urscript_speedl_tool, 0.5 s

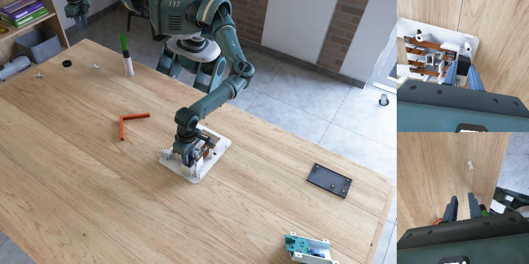R -521 760 1310, 1 100 0, 34 -1 94, 24. L -36 939 706, 1 100 0, -58 0 -81, 24. Base. Camera 1027, 0 75 66, 100 0 0

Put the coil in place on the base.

speedl(in_tool([0.000, 0.000, 0.000, 0.00, 0.00, 0.00]), a=5) # right
rq_move(199) # right
speedl(in_tool([0.000, 0.000, 0.021, 0.00, 0.00, 0.00]), a=5) # left
rq_move(255) # left
set_base([0.000, 0.000, 0.000])
